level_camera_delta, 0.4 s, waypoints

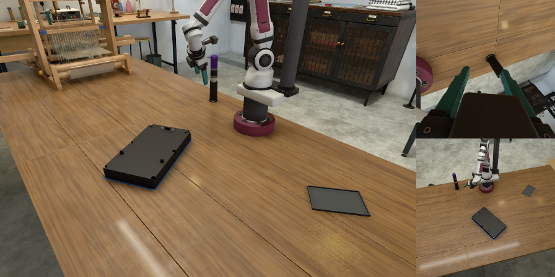R -24 351 1081, 11 82 57, -52 -44 73, 56. Camera 538, 1 52 86, 100 -1 0

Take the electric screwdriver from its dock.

R532480547484554523500
